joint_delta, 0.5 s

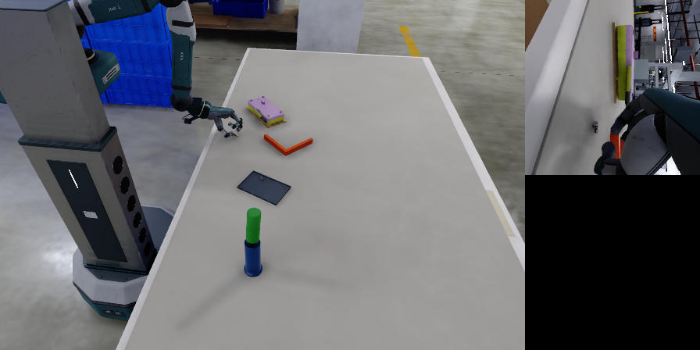R joints 77 69 121 -71 -53, 155 -485 782, -35 -62 -71, 80 -59 12, 6, tips 18 31 106, 18 62 108, 6 43 74. Torso joints 710. Base. Camera -930 -734 1551, 74 10 -66, 14 -99 0

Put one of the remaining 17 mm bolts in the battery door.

R475600466308332501t500500500i500500499m499500500 B500500500
